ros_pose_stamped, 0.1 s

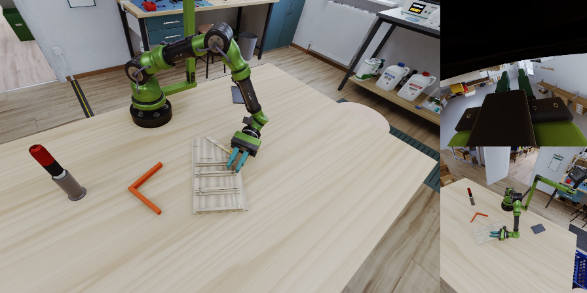R 438 99 52, 43 -87 -23, 90 45 0, 22. Camera 703 -203 584, -50 44 -74, 59 80 8
pose: {position: {x: 0.4379, y: 0.0992, z: 0.0517}, orientation: {x: 0.413, y: 0.668, z: -0.326, w: 0.526}}
gripper: {position: 0.0221}

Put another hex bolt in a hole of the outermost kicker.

pose: {position: {x: 0.4298, y: 0.1117, z: 0.0611}, orientation: {x: 0.426, y: 0.690, z: -0.310, w: 0.497}}
